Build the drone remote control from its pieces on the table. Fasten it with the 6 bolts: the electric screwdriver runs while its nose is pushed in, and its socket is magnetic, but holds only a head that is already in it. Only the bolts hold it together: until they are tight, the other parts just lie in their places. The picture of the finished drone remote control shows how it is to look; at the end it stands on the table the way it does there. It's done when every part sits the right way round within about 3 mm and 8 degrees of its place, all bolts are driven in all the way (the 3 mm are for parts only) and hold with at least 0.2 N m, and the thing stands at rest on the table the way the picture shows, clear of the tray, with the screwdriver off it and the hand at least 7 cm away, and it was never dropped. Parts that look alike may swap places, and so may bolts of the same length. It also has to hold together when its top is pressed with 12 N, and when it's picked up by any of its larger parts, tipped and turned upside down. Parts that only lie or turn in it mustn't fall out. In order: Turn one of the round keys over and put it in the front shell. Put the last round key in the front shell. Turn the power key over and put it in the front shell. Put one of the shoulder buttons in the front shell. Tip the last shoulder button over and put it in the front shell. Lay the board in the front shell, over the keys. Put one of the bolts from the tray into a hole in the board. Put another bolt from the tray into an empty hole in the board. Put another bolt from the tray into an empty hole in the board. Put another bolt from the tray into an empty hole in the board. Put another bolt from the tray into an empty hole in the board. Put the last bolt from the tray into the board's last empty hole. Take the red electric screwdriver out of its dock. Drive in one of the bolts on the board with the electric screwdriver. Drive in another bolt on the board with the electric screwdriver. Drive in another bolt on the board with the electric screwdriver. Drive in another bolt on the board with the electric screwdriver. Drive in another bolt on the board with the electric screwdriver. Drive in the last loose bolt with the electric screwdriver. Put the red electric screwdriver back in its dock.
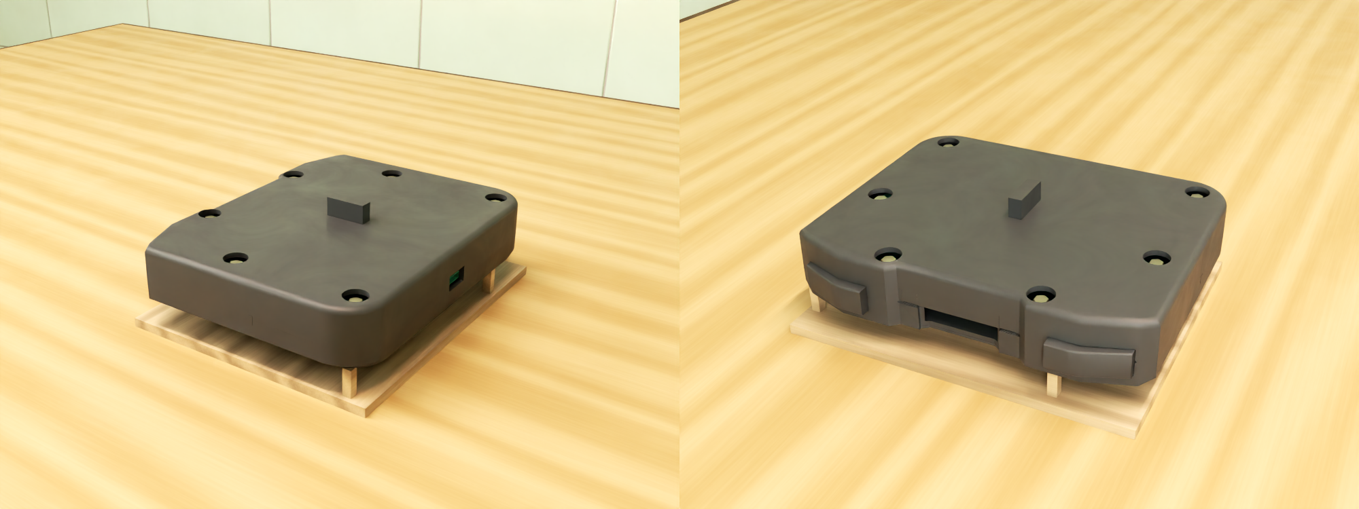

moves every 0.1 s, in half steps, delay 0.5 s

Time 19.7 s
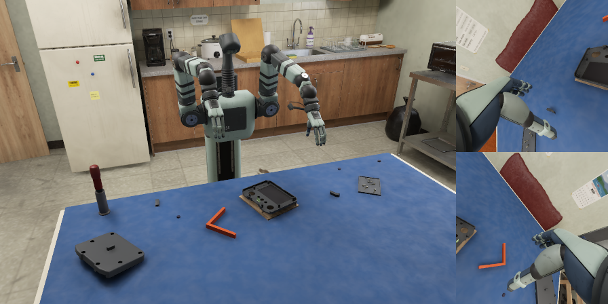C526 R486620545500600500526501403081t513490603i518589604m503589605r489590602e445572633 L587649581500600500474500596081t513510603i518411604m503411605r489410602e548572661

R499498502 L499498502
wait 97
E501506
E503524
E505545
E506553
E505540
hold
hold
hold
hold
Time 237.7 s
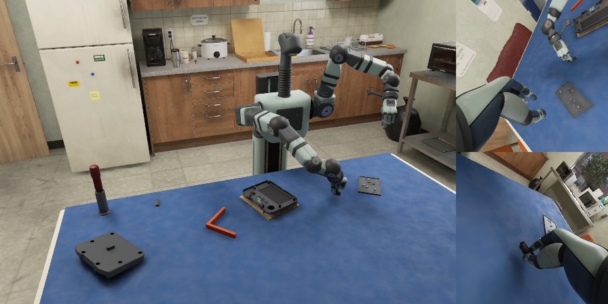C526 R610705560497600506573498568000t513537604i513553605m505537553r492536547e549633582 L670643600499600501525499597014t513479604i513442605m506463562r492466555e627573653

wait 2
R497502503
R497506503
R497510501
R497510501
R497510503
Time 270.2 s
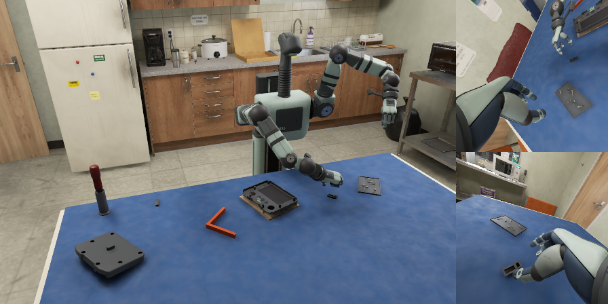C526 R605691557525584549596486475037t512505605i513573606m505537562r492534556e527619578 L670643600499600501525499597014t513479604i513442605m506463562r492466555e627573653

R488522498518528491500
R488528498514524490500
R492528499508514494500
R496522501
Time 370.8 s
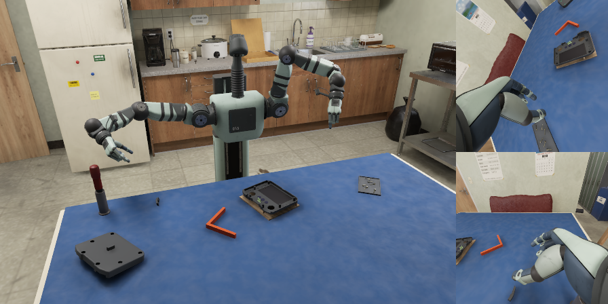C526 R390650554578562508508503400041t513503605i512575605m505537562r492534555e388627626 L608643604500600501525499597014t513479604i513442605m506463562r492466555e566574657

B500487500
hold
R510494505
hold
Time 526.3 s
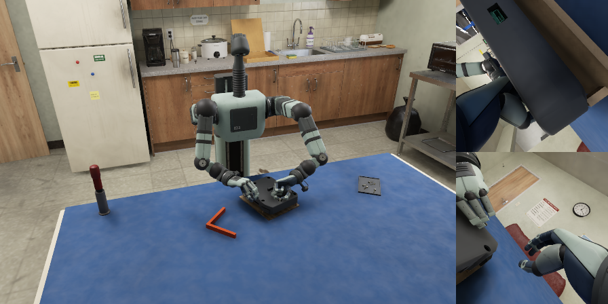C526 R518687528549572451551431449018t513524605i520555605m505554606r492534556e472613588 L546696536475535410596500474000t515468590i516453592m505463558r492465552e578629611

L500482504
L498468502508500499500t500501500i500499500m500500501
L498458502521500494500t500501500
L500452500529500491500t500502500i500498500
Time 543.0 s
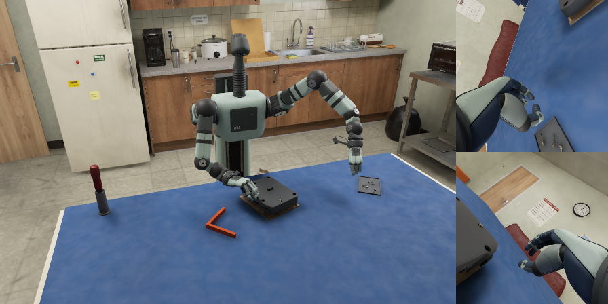C526 R518687528549572451551431449018t513524605i520555605m505554606r492534556e472613588 L635689572511599497523500597004t514473591i515448592m505464562r492466556e600599636

L538532518
L519524510
L507512507
L500502504
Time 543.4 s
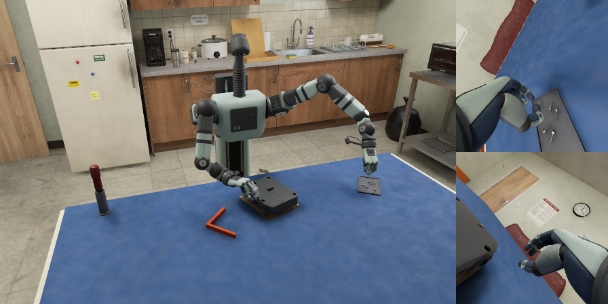C526 R518687528549572451551431449018t513524605i520555605m505554606r492534556e472613588 L653695581501600500501500600004t514473591i515448592m505464562r492466556e613606642

hold
hold
hold
hold
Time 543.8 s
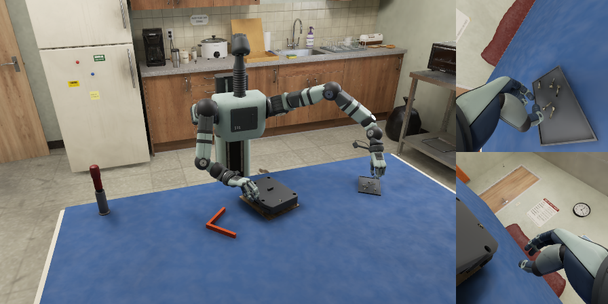C526 R518687528549572451551431449018t513524605i520555605m505554606r492534556e472614588 L663702585499600500497500600004t514473591i515448592m505464562r492466556e620615644

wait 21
L498500502
L498504500
L498508500
L500510500
L500508500
L498508500
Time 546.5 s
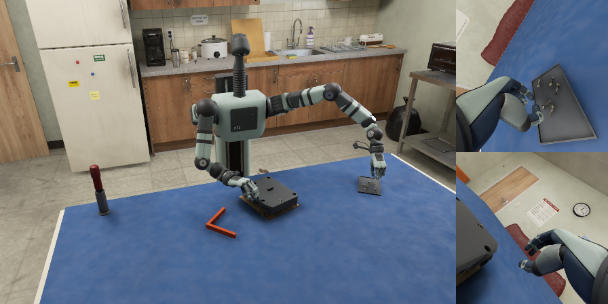C526 R518687528549572451551431449018t513524605i520555605m505554606r492534556e472614588 L663703585500600500498500600004t514473591i515448592m505464562r492466556e620616644

L498510500
L498510500
L500508500
L500508502
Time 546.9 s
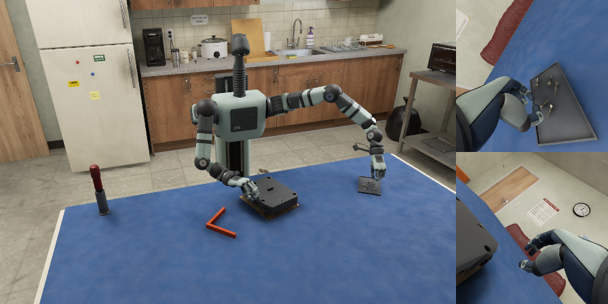C526 R518687528549572451551431449018t513524605i520555605m505554606r492534556e472614588 L664705585500600500498500600004t514473591i515448592m505464562r492466556e621617644

L498508502
L498508500
L498508500
L498510502
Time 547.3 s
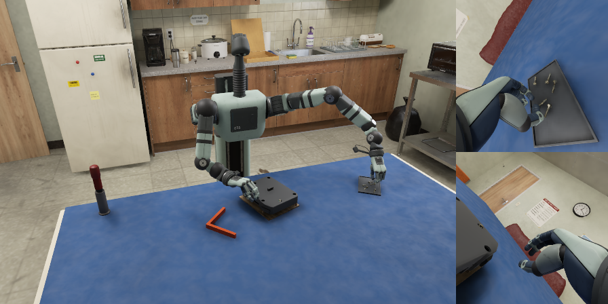C526 R518687528549572451551431449018t513524605i520555605m505554606r492534556e472614588 L664708584499600500498500600004t514473591i515448592m505464562r492466556e621619643

L498510502
L498508500
L498506500
L498508502
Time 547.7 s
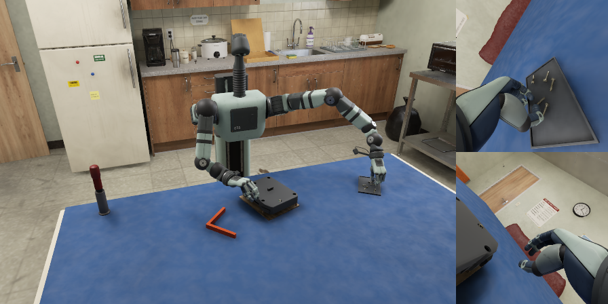C526 R518687528549572451551431449018t513524605i520555605m505554606r492534556e472614588 L664710584500600500498500600004t514473591i515448592m505464562r492466556e622621643

L498498502
hold
hold
hold
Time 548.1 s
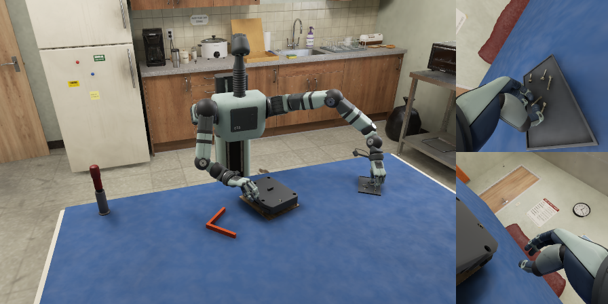C526 R518687528549572451551431449018t513524605i520555605m505554606r492534556e472614588 L664712584500600500498500600004t514473591i515448592m505464562r492466556e622623642

hold
hold
hold
hold
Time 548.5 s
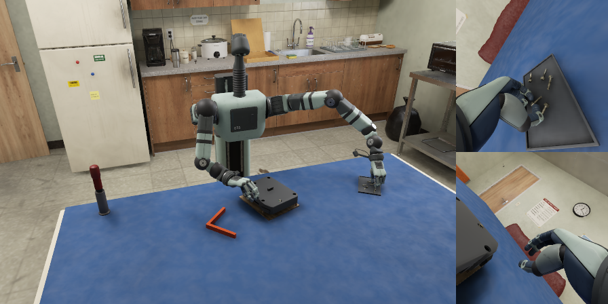C526 R518687528549572451551431449018t513524605i520555605m505554606r492534556e472614588 L664712584500600500497500600004t514473591i515449591m505464562r492466556e622624642

hold
Lt500498500i500501501
Lt500498499i500501499
Lt501495498i501504498m500500499r500500498
L498500504t501493497i501506497m500500497
Lr500500497
L498500502m500500497
Lt500498500i500501500m500500497r500500498
Lt500500501r500500498
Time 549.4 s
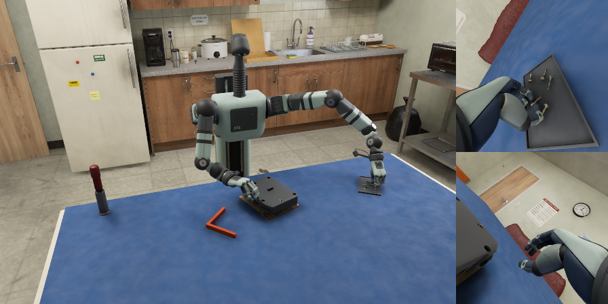C526 R518687528549572451551431449018t513524605i520555605m505554606r492534556e472614588 L664712584500600500498500600002t514471590i515449591m505464562r492466556e622624642

L498502502m500500497r500500498
Li500501501r500500498
L498500502i500501500m500499499r500499498
Lt500499500i500502500
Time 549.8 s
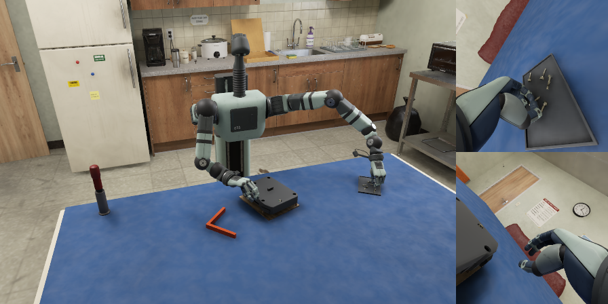C526 R518687528549572451551431449018t513524605i520555605m505554606r492534556e472614588 L664713584500600500498500600000t515466588i516453590m505464559r492466553e623624642

Lt500498500
hold
hold
Li500502499r500500501
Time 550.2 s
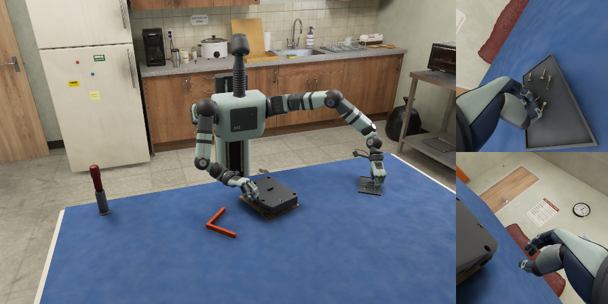C526 R518687528549572451551431449018t513524605i520555605m505554606r492534556e472614588 L664713584500600500498500600000t515466589i516453590m505464555r492466550e623624642

Lm500500501
hold
hold
hold
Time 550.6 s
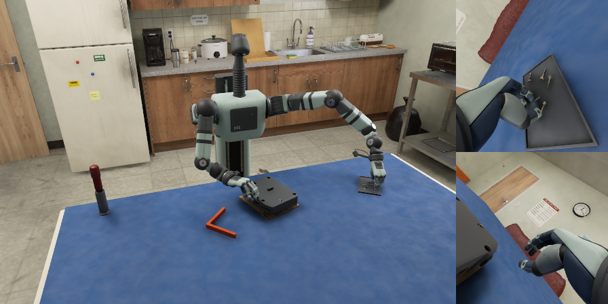C526 R518687528549572451551431449018t513524605i520555605m505554606r492534556e472614588 L664713584500600500498500600000t515466589i516454590m505463556r492465549e623624642

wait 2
L498492502
L498480502
L496468502
L496456502t501497499i501503499
L496442500i501504499m500500499r500499499
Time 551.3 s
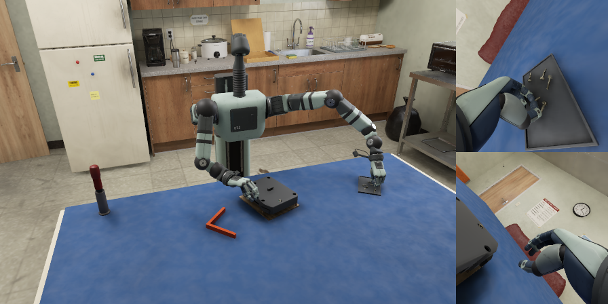C526 R518687528549572451551431449018t513524605i520555605m505554606r492534556e472614588 L664713584500600500498500600000t515466589i516454590m506463556r492465550e623624642

L498430498t501496498i501505498m500500498r500499498
L498428498t500495497
L498436502i500505497m500500498r500499498
L496450504i501505497
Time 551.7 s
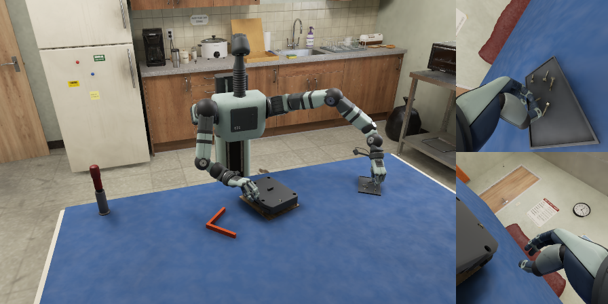C526 R518687528549572451551431449018t513524605i520555605m505554606r492534556e472614588 L664709584500600500498500600000t515466589i516454590m506463556r492465550e622621643

L498464504m500499498
L498480504
L498492502
hold
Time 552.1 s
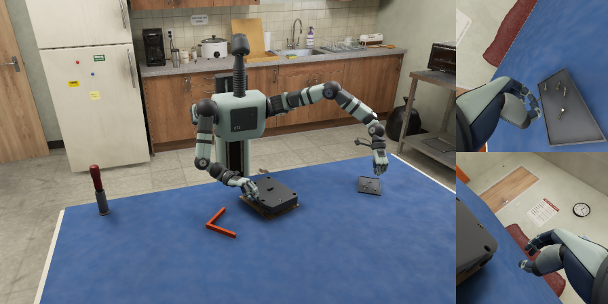C526 R518687528549572451551431449018t513524605i520555605m505554606r492534556e472614588 L664696583500600500498500600000t515466590i516454591m506463555r492464549e619613645

Lt501495498
hold
hold
hold
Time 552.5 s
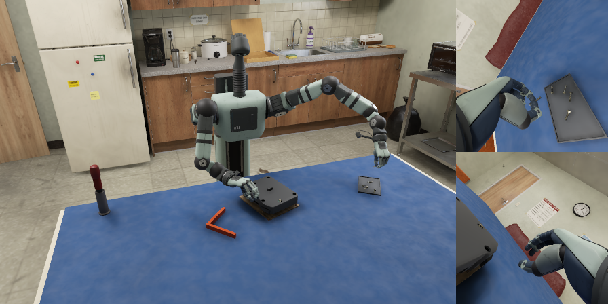C526 R518687528549572451551431449018t513524605i520555605m505554606r492534556e472614588 L664688584500600500498500600000t515466590i516454591m506462553r492464547e618608647

Lt500496498i500504498
Lt500497498i500503498
Lt500498499m500501501
Li500502499m500501502r500501501
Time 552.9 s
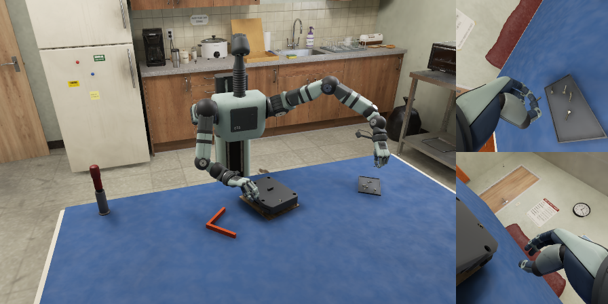C526 R518687528549572451551431449018t513524605i520555605m505554606r492534556e472614588 L664688584500600500498500600000t515466590i516454591m506462552r492464547e618608647

hold
Lt500499499m500500502r500501502
Lm500500502
Lt500499500m500500502r500500502
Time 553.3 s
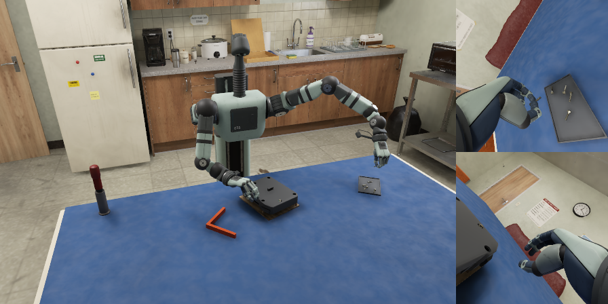C526 R518687528549572451551431449018t513524605i520555605m505554606r492534556e472614588 L664688584500600500498500600000t515466590i516454591m506462552r492464547e618608647

Li500501499m500500502
hold
Lr500501501
Lm500500501
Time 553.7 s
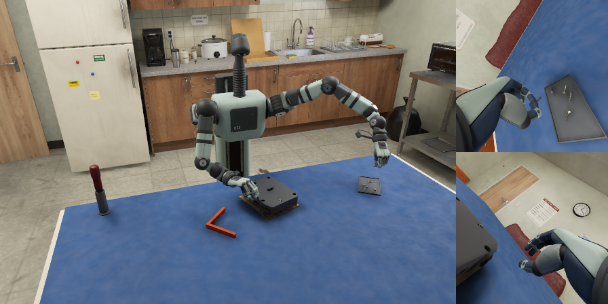C526 R518687528549572451551431449018t513524605i520555605m505554606r492534556e472614588 L664688584500600500498500600000t515466590i516454591m506463555r492465549e618608647

hold
hold
hold
hold
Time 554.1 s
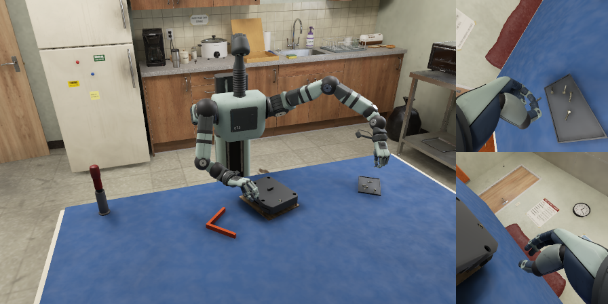C526 R518687528549572451551431449018t513524605i520555605m505554606r492534556e472614588 L664688584500600500498500600000t515466590i516454591m506463557r492465550e618608647

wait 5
R493496507 L490496501498504498500
R486492517500496500500 L474494499499512494500
R477486530500494500500e478492500 L456492498499520490500
R465484545500492500500e450488499 L436488496499528486500
R456482556500490500500e421486502 L424488494498532484500
R449480569500486500500e399486508 L420490494498534484500
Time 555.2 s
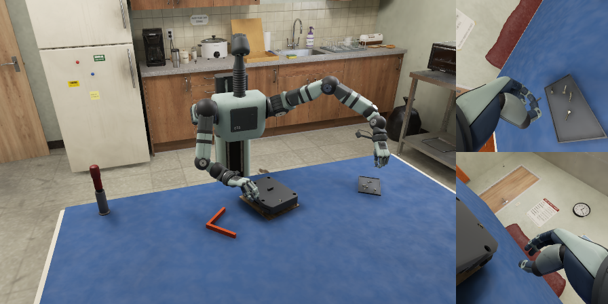C526 R518687528549572451551431449018t513524605i520555605m505554606r492534556e472614588 L664688584500600500498500600000t515466590i516454591m506463557r492466551e618608647

R446484575500486500500e388490517 L422490494495534485500
R446488575500486500500e383498525 L422492494493534485500
R451498568500488498500e391508527 L422494496493534485500
R460512558502492498500e403524525 L418494494493534485500
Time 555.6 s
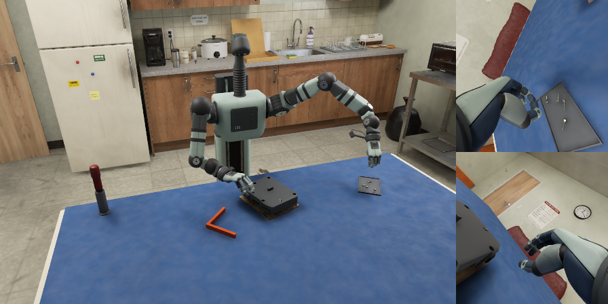C526 R513684536551572453554431451018t513524605i520555605m505554606r492534556e466611588 L654686582508600498515501599000t515466590i516454591m506463557r492466551e612603645

R472522541502494500500e430530517 L418494492493534487500
R484522521 L422490494491534487500
R493518509 L424492496489534489500
R498508504 L426494497489534489500
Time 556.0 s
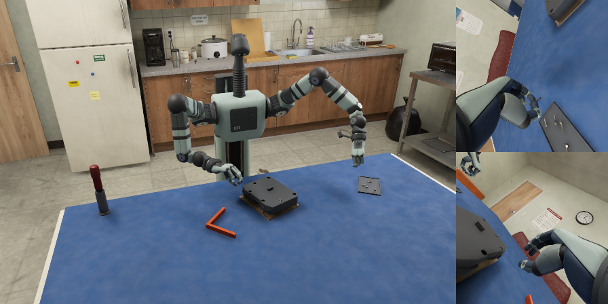C526 R501681551555572458558431457018t513524605i520555605m505554606r492534556e442608592 L637685581519598491540501592000t515466590i516454591m506463557r492466551e602596641

L424494494489534489500
L422494494489534491500
L420494492487534491500
L422494492487534491500
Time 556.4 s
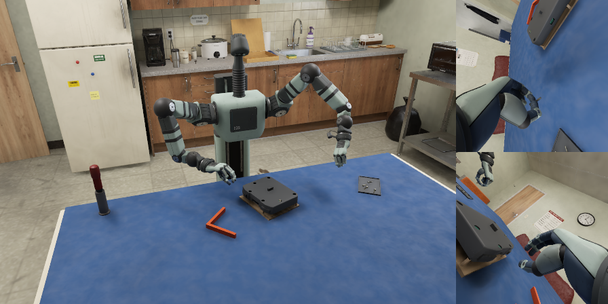C526 R496686558557572460559431458018t513524605i520555605m505554606r492534556e427614596 L619683579525594479563501578000t515466590i516454591m506463557r492466551e592591638

L420494492487534493500
L422496494484534494500
L420496494484536494500
L420494494484534494500
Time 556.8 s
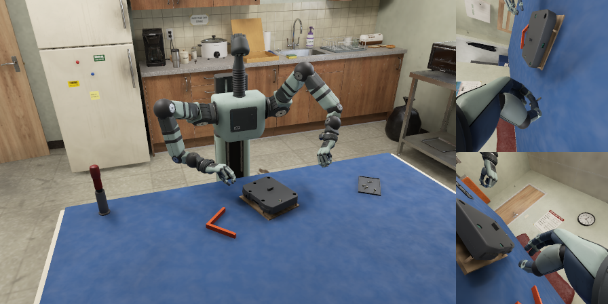C526 R496686559557572461559431458018t513524605i520555605m505554606r492534556e426615595 L602682576525590464581501559000t515466590i516454591m506463557r492466551e584589637

L416496496484534496500
L412496493484534498500
L410498493484534498500
L410500493484534500500e470514477
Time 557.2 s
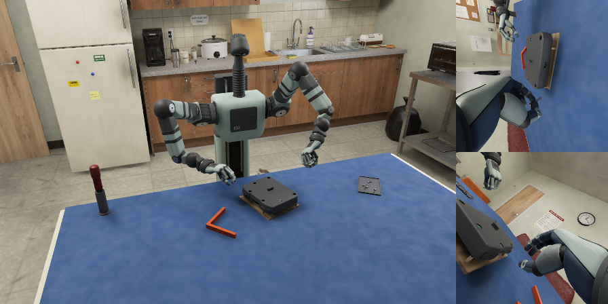C526 R496686559557572461559431458018t513524605i520555605m505554606r492534556e426615595 L584681574519584448594501535000t515466590i516454591m506463557r492466551e577588636

L406502493484534500500
L402506490484532500500e480518480
L402506490484528502500e492516483
L404510490488524503500
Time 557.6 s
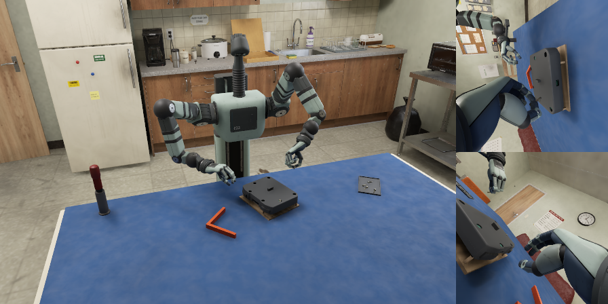C526 R496686559557572461559431458018t513524605i520555605m505554606r492534556e426615595 L565680571506576436600501510000t515466590i516454591m506463557r492466551e572588633

L412516491492518503500e490522481
L424522494496512502500e496522483
L446522497e502518484
L466522501498502500500e508518485
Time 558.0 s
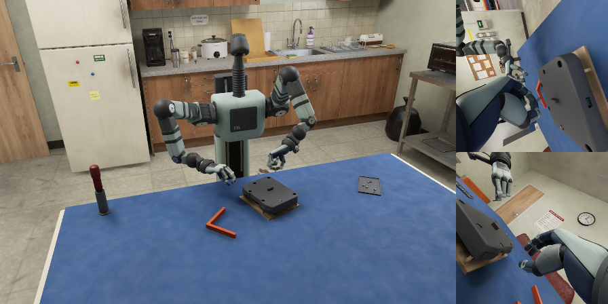C526 R496686558557572461559431458018t513524605i520555605m505554606r492534556e426615595 L543680569488568427599500485000t515466590i516454591m506463557r492466551e566591629

L484516502
L496508504
hold
hold
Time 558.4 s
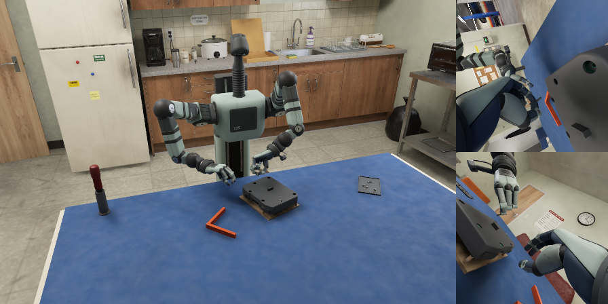C526 R496686558557572461559431458018t513524605i520555605m505554606r492534556e426615595 L524684566479564426596501473000t515466590i516454591m506463557r492466551e563595626

hold
hold
hold
hold
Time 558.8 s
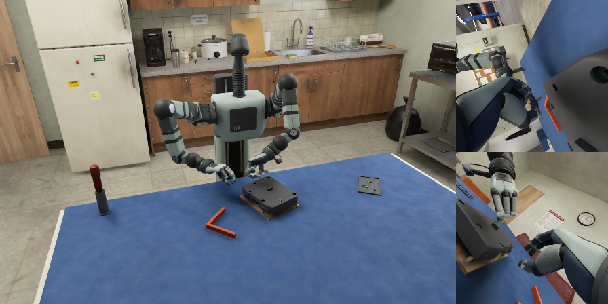C526 R496686558557572461559431458018t513524605i520555605m505554606r492534556e426615595 L520687566479563425596500473000t515466590i516454591m506463557r492466551e564598624

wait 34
L502502504
L505510507
L507516509500498500500
L507518511
L507516513
L505514513
L503510508
hold
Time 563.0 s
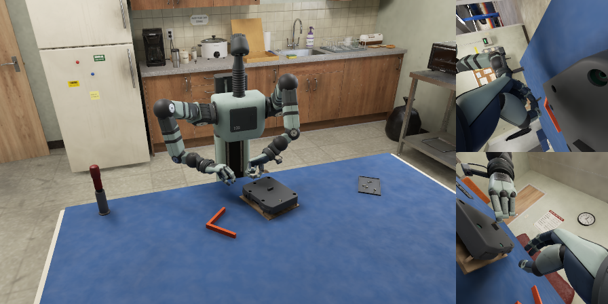C526 R496686559557572461559431458018t513524605i520555605m505554606r492534556e426615595 L521689567479563426596500473000t515466590i516454591m506463557r492466551e564598623

hold
L502498502
hold
hold
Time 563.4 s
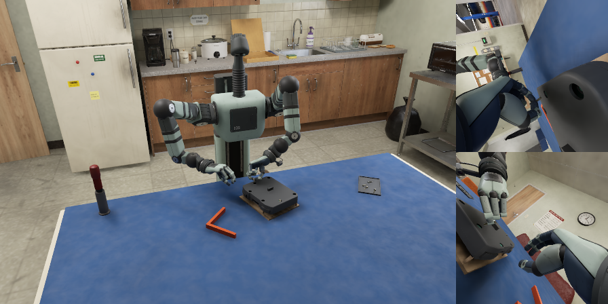C526 R496686559557572461559431458018t513524605i520555605m505554606r492534556e426615595 L522692569479563425596500473000t515466590i516454591m506463557r492466551e565601621

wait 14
L502500502
L502504504
L501508506
L501510506
L502508504
hold
L502500502
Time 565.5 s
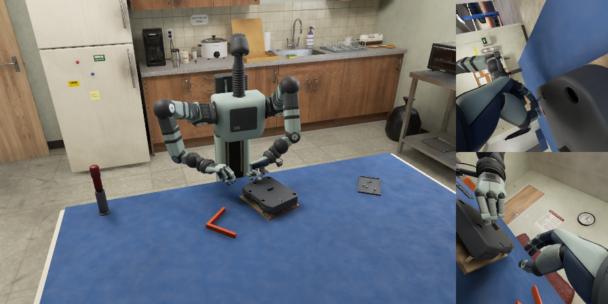C526 R496686559557572461559431458018t513524605i520555605m505554606r492534556e426615595 L522693569479563425596500473000t515466590i516454591m506463557r492466551e565601621

hold
hold
hold
hold
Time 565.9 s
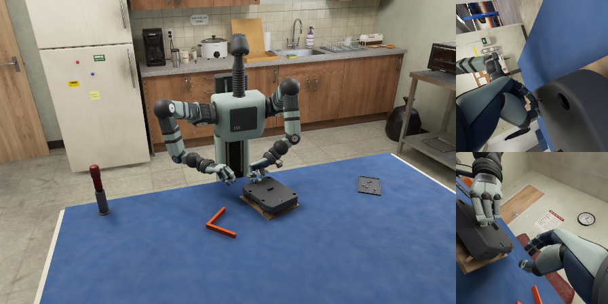C526 R496686558557572461559431458018t513524605i520555605m505554606r492534556e426615595 L522695570479563425596500473000t515466590i516454591m506463557r492466551e565603620

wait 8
L500500502
L500502502
hold
L502502500
L502502500
L502502500
L502502502496500502500
L502502504490500503500t501499499
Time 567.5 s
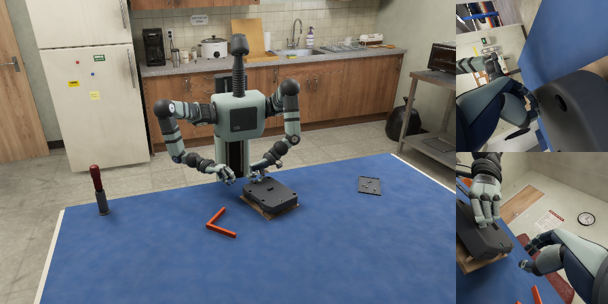C526 R496686559557572461559431458018t513524605i520555605m505554606r492534556e426615595 L522696570479563425596500473000t515466590i516454591m506463557r492466551e565603620

L503500506485500505500
L504498504485500505500
L502498504485500505500
L502498504485500505500t500499500
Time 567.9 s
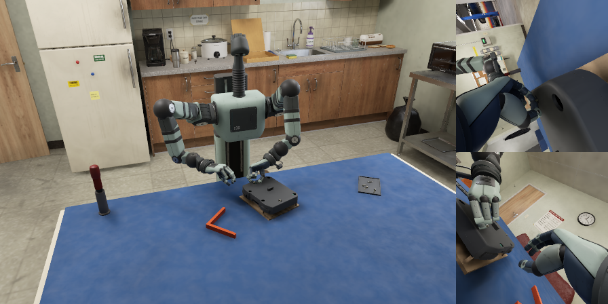C526 R496686559557572461559431458018t513524605i520555605m505554606r492534556e426615595 L522696569479563425596500473000t515466590i516454591m506463557r492466551e565604619

L502500504483500504500
L501500506483500504500
L501500506485500505500
L501500506486500503500
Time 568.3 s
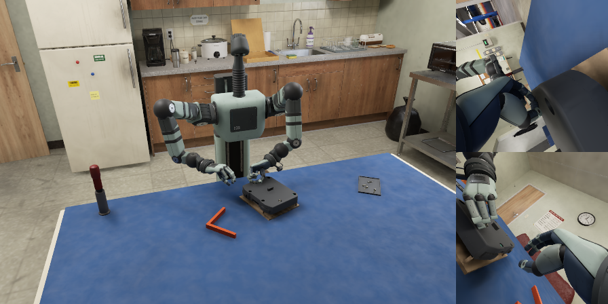C526 R496686559557572461559431458018t513524605i520555605m505554606r492534556e426615595 L522696570477554419596501473000t515466590i516454591m506463557r492466551e568607618

L501500506486500503500
L502498504488500503500i500501500
L502498504494500503500t500499500
L500500504498500502500t500501500i500499500
